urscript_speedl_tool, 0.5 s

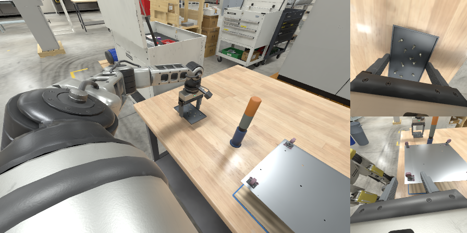R 349 348 -43, -50 45 74, 77 -16 62, 61. L 73 460 544, -1 100 1, -83 0 -56, 96. Base. Head 54 43. Camera 510, 0 68 74, 100 0 0

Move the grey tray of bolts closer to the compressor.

speedl(in_tool([0.000, 0.000, 0.000, 0.00, 0.00, 0.00]), a=5) # right
rq_move(113) # right
speedl(in_tool([0.102, 0.123, 0.009, 0.00, 0.00, -0.04]), a=5) # left
rq_move(56) # left
set_base([0.000, 0.000, 0.000])
set_head([0.00, 0.00])
